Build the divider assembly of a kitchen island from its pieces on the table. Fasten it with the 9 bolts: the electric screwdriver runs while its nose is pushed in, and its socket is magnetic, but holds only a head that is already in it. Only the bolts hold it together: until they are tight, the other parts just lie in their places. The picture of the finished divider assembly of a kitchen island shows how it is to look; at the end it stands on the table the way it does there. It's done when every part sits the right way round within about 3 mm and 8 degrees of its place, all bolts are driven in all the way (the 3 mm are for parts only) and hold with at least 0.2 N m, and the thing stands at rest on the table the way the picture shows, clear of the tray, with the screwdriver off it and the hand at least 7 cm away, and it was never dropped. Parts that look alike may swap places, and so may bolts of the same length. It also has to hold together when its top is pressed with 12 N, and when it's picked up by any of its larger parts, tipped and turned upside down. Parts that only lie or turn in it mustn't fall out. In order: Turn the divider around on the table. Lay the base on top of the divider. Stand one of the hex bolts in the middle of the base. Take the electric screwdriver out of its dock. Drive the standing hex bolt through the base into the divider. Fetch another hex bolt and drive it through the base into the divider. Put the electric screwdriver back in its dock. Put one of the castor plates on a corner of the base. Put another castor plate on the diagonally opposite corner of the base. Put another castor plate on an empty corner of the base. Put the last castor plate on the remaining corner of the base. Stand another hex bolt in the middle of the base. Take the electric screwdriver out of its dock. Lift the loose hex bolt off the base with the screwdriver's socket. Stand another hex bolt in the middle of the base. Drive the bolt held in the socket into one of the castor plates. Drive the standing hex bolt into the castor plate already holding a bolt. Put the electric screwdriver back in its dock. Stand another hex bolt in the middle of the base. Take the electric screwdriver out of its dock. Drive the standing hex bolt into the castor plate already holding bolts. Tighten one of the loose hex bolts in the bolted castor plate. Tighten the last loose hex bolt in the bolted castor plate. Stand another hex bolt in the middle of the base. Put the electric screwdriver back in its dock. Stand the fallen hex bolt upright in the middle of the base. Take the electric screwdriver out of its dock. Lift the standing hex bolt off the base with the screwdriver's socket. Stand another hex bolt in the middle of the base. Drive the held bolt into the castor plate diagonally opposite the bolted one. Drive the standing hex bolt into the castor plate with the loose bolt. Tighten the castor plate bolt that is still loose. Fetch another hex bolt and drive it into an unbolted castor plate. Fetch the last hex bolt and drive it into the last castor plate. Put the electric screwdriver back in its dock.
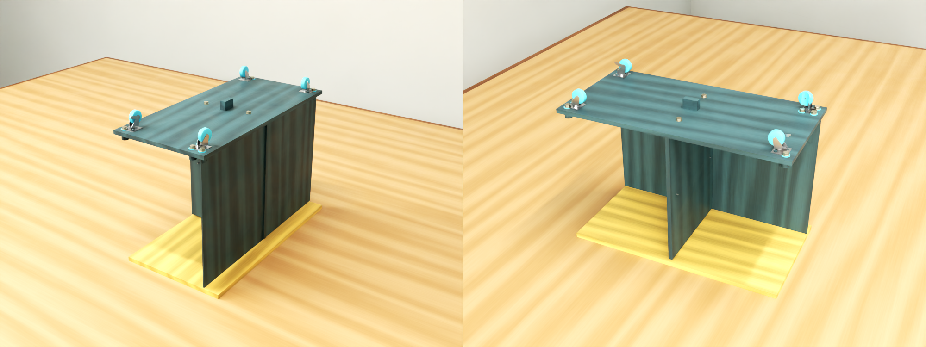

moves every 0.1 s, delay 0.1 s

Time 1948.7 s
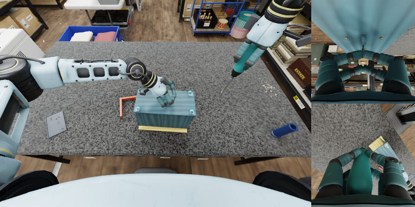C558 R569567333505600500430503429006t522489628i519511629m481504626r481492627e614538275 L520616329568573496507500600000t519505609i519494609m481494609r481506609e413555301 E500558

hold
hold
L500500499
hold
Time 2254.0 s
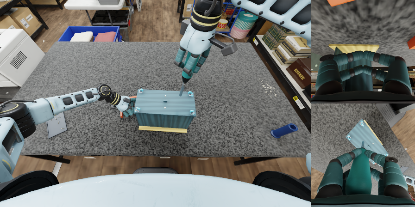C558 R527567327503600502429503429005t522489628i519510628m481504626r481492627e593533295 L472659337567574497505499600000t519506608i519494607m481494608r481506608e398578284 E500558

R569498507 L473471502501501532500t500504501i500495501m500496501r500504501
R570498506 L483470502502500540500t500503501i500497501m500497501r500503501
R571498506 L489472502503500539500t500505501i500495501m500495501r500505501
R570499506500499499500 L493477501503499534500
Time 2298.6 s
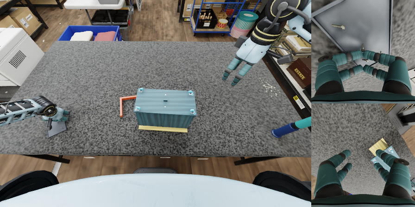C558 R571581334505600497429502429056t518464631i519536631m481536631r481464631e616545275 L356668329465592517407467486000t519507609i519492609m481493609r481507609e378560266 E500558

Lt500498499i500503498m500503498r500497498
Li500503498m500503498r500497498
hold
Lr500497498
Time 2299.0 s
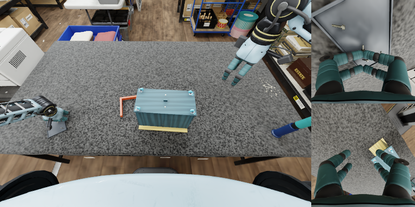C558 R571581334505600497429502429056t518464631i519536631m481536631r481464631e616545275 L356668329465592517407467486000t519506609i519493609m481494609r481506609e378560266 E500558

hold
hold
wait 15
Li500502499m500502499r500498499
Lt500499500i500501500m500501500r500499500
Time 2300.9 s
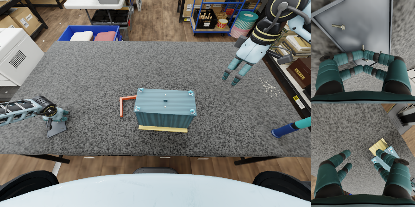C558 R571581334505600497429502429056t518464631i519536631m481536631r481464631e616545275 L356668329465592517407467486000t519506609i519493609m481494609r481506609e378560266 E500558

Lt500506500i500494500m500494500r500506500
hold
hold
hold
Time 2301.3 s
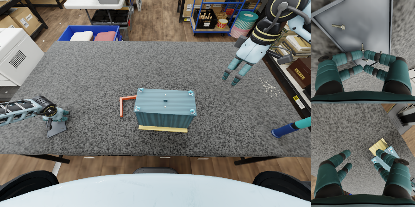C558 R571581334505600497429502429056t518464631i519536631m481536631r481464631e616545275 L356668329465592517407467486003t519510609i519490609m481490609r481510610e378560266 E500558

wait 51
L501499498
hold
hold
hold
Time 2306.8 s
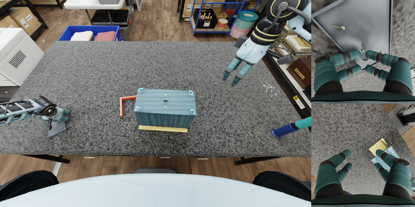C558 R571581334505600497429502429056t518464631i519536631m481536631r481464631e616545275 L356668329465592517407467486008t519512609i519488609m481488609r481512609e378560266 E500558

hold
hold
hold
hold
hold
hold
hold
hold
hold
hold
hold
L501499499
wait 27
Lt500495500i500505500m500505500r500495500
hold
Lt500495500i500505500m500505500r500495500
Lt500496500i500505500m500505500r500495500
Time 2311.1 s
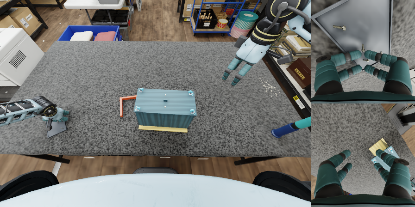C558 R571581334505600497429502429056t518464631i519536631m481536631r481464631e616545275 L356668329465592517407467486002t519509609i519490609m481491609r481510609e378560266 E500558

Lt500499499i500502498m500502498r500498498
Lt500498499i500503498m500503498r500497498
Li500503498m500503498r500497498
Lt500498499
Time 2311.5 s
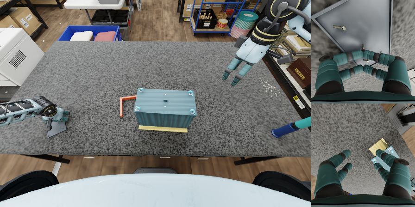C558 R571581334505600497429502429056t518464631i519536631m481536631r481464631e616545275 L356668329465592517407467486000t519506609i519493609m481493609r481507609e378560266 E500558

Lt500498499
hold
hold
hold
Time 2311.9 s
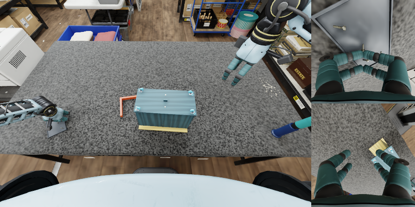C558 R571581334505600497429502429056t518464631i519536631m481536631r481464631e616545275 L356668329465592517407467486000t519506609i519493609m481494609r481506609e378560266 E500558

hold
hold
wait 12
Lt500497498i500505497m500504497r500496497
hold
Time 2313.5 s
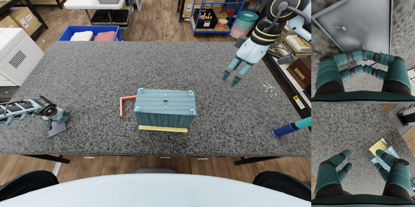C558 R571581334505600497429502429056t518464631i519536631m481536631r481464631e616545275 L356668329465592517407467486000t519506609i519493609m481494609r481506609e378560266 E500558

Lm500505497r500495497
L500498499i500505496r500495496
L500496499t500496497i500506496m500506496r500494496
L500493498i500505497m500505497r500495497
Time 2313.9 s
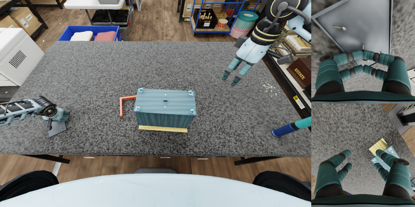C558 R571581334505600497429502429056t518464631i519536631m481536631r481464631e616545275 L356668329465592517407467486000t519506609i519494609m481494609r481506609e378560266 E500558

L500490501t500497498i500505497
L500487504i500505496m500505496r500495496
L500486510t500496498i500506496r500494496
L498486516
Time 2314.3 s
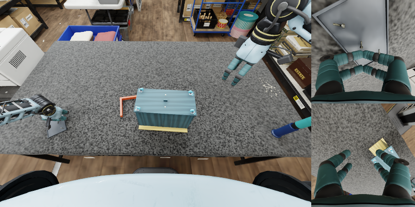C558 R571581334505600497429502429056t518464631i519536631m481536631r481464631e616545275 L356665330465592518407467486000t519505609i519494609m481494609r481506609e378559265 E500558

L498489516
L499493511m500506496
Lt500496497
hold
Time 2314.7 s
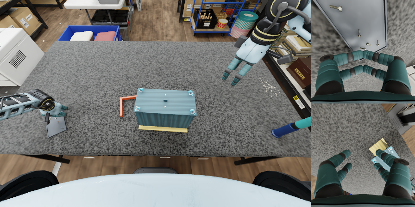C558 R571581334505600497429502429056t518464631i519536631m481536631r481464631e616545274 L355662334465592517407467486000t519505609i519494609m481494609r481506609e378558266 E500558

hold
hold
hold
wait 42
L501503496501501492500t500498498i500505497m500504497r500496497
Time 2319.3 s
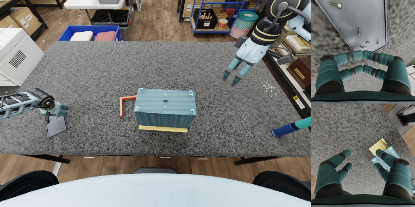C558 R571581334505600497429502429056t518464631i519536631m481536631r481464631e616545274 L355662335465592517407467486000t519505609i519494609m481495609r481506609e378558267 E500558

L501508491502502482500t500500499i500502498m500501498r500498498
L501511487503503476500t500506500i500495500m500495500r500505500
L501510487503504474500t500507500i500494500m500494500r500506500
L501506491503503479500t500505500
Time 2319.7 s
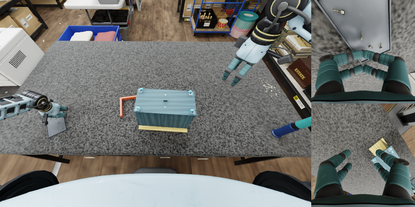C558 R570581334505600497429502429056t518464631i519536631m481536631r481464631e616545274 L356664333479596519403481487000t519507609i519493609m481493609r481507609e377559264 E500558

hold
L501500498502501494500
hold
hold
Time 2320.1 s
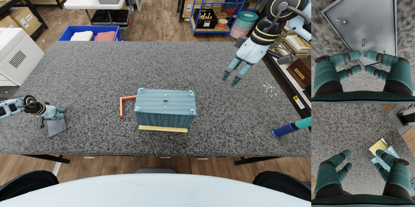C558 R571581334505600497429502429056t518464631i519536631m481536631r481464631e617545275 L358666331496598521401499489007t519512609i519488609m481488609r481512609e377561263 E500558

hold
hold
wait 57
L500502498500500502500
L500504497499500504500
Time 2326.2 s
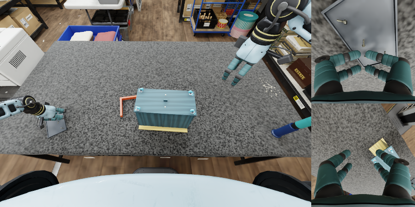C558 R571581334505600497429502429056t518464631i519536631m481536631r481464631e616545275 L358666331497598522401499490008t519512609i519488609m481488609r481512609e377561262 E500558

L501506495499500505500
L501505495499500506500
L501503496
hold
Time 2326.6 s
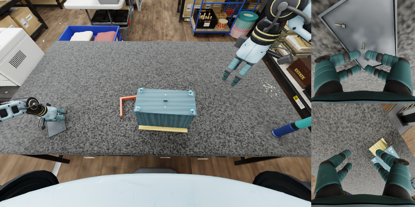C558 R571581334505600497429502429056t518464631i519536631m481536631r481464631e616545275 L357668330493598521401495490008t519512609i519488609m481488609r481512609e377561263 E500558

hold
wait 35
L500498499
hold
hold
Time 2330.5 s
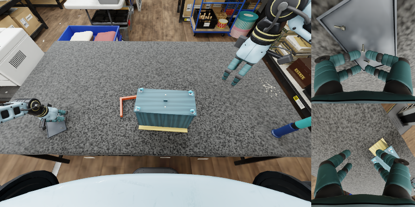C558 R571581334505600497429502429056t518464631i519536631m481536631r481464631e616545275 L357669329490597520401492490008t519512609i519488609m481488609r481512609e377561263 E500558

hold
hold
hold
hold
hold
hold
hold
hold
hold
hold
L501499500
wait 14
L501499499
hold
hold
hold
hold
hold
hold
hold
hold
hold
hold
hold
hold
hold
L501499498
L501500498
hold
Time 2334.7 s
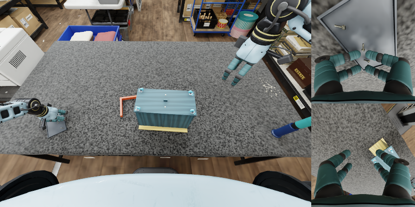C558 R571581334505600497429502429056t518464631i519536631m481536631r481464631e616545275 L357668329490597520401492490008t519512609i519488609m481488609r481512609e377561263 E500558

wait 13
L500498500
hold
hold
hold
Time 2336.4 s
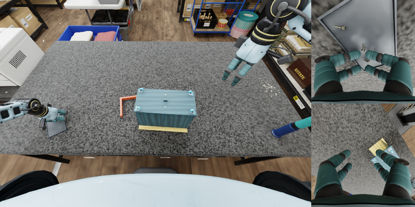C558 R571581334505600497429502429056t518464631i519536631m481536631r481464631e616545275 L357668329490597520401492490008t519512609i519488609m481488609r481512609e377561263 E500558

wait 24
Lt500495500i500505500m500505500r500495500
hold
Lt500495500i500505500r500495500
Lt500496500i500505500m500505500r500495500
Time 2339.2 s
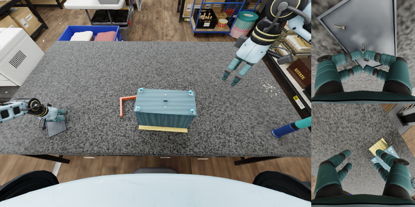C558 R571581334505600497429502429056t518464631i519536631m481536631r481464631e616545275 L357668329490597520401492490000t519508609i519491609m481492609r481508609e377561263 E500558

Lt500499500i500502499m500502499r500498499
Lt500498499i500503498m500503498r500497498
Li500503498m500503498
hold
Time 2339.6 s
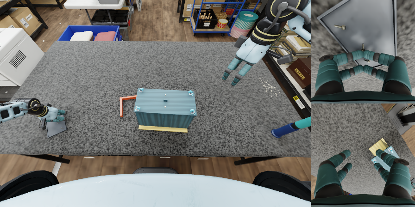C558 R571581334505600497429502429056t518464631i519536631m481536631r481464631e616545275 L357668329490597520401492490000t519506609i519493609m481494609r481507609e377561263 E500558

Lt500498499
hold
hold
hold
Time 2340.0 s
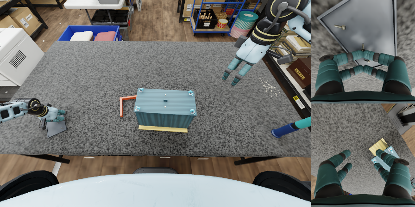C558 R571581334505600497429502429056t518464631i519536631m481536631r481464631e616545275 L357668329490597520401492490000t519506609i519493609m481494609r481506609e377561263 E500558

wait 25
Li500504498m500503498r500496498
Lt500496497i500506496m500506496r500494496
hold
L500498499i500506495
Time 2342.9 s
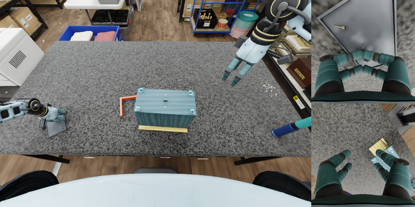C558 R571581334505600497429502429056t518464631i519536631m481536631r481464631e616545275 L357668329490597520401492490000t519506609i519493609m481494609r481506609e377561263 E500558

L500497499
L500494499
L501492499
L501488502
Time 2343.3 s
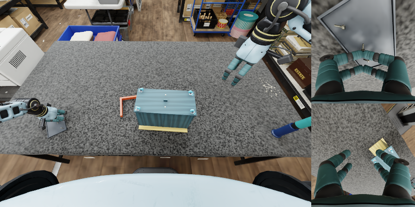C558 R571581334505600497429502429056t518464631i519536631m481536631r481464631e616545275 L357668329490597520401492490000t519506609i519493609m481494609r481506609e377560262 E500558

L500486506
L499486512e503496508
L499488516
L500492514
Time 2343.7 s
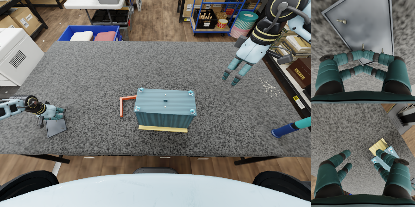C558 R571581334505600497429502429056t518464631i519536631m481536631r481464631e616545275 L357664331490597521401492490000t519506609i519493609m481494609r481506609e377559262 E500558

L500495508
hold
hold
hold
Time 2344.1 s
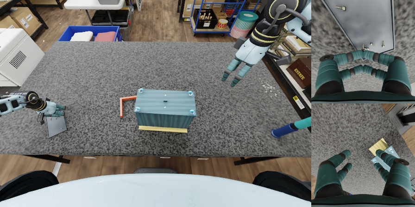C558 R571582334505600497429502429056t518464631i519536631m481536631r481464631e616546274 L357663334491597520401493490000t519506609i519493609m481494609r481506609e378560264 E500558

hold
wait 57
L501498499
L503490499
L506479499
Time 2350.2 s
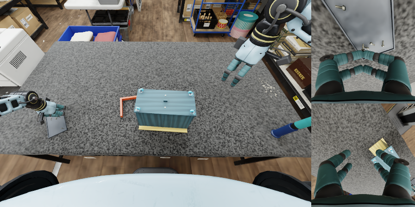C558 R571582334505600497429502429056t518464631i519536631m481536631r481464631e617546274 L357663335490597520401492490000t519506609i519493609m481494609r481506609e378560264 E500558

L510465498
L513454498
L517444498
L519438499
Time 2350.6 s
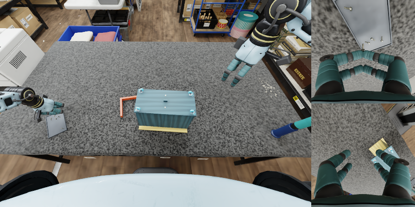C558 R571582334505600497429502429056t518464631i519536631m481536631r481464631e617546274 L359654334490597521401492489000t519506609i519493609m481494609r481506609e375556259 E500558

L522435498
L523435497
L526439497
L529444497
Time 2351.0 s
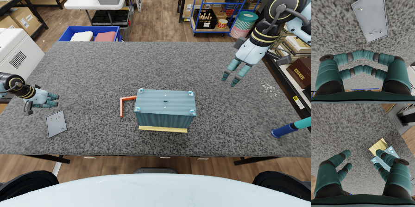C558 R571582334505600497429502429056t518464631i519536631m481536631r481464631e616546274 L365635334490597521401492489000t519506609i519493609m481494609r481506609e373551251 E500558

L533451497500501500500
L538457497500503499500
L543464497502510499500
L548471497503516499500
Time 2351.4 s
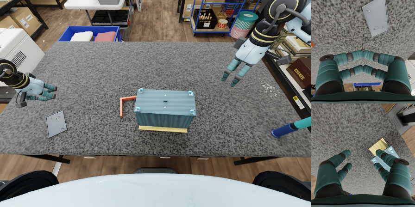C558 R571582334505600497429502429056t518464631i519536631m481536631r481464631e616546275 L375618334490597522401492490000t519506609i519494609m481494609r481506609e372549246 E500558

L553479496504521499500
L558486496504523498500
L564492496504524498500
L569497497505525497500
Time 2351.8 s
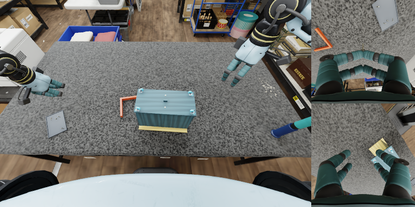C558 R571582334505600497429502429056t518464631i519536631m481536631r481464631e616546275 L391611333495596527401493509000t519506609i519494609m481494609r481506609e372549245 E500558

L571499498505525497500
L571500497504525497500
L570502497504525496500e505497525
L570503497504525496500
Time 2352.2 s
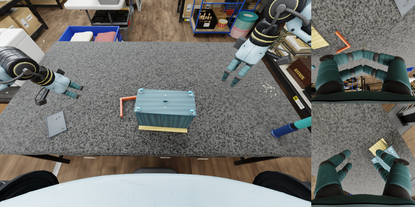C558 R570582334505600497429502429056t518464631i519536631m481536631r481464631e616546275 L413610334505595532406493534000t519506609i519494609m481494609r481506609e372549249 E500558

L570503497504525495500
L570503496504525495500e510496534
Re499503502 L570502496504525495500
L570502496503525495500e516495539
